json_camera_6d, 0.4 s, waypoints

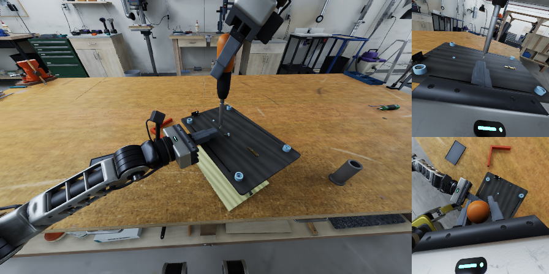R 30 -142 282, -46 53 71, 34 -63 70, 34. L 18 -11 384, 86 -32 41, 52 57 -64, 0. Base. Head -2 42. Camera 444, 0 -74 -67
{"right": {"position": [0.030, -0.142, 0.282], "rotation": [-0.819, -0.564, -0.104, 0.345, -0.629, 0.697], "gripper": 0.034}, "left": {"position": [0.018, -0.011, 0.384], "rotation": [0.034, -0.756, -0.653, 0.517, 0.573, -0.636], "gripper": 0.000}, "base": [0.000, 0.000, 0.000], "head": [-0.034, 0.734]}

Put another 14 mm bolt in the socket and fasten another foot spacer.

{"right": {"position": [0.088, -0.133, 0.264], "rotation": [-0.862, -0.453, -0.227, 0.156, -0.663, 0.733], "gripper": 0.025}, "left": {"position": [0.027, -0.019, 0.385], "rotation": [0.129, -0.783, -0.608, 0.517, 0.577, -0.633], "gripper": 0.000}, "base": [0.000, 0.000, 0.000], "head": [-0.035, 0.734]}
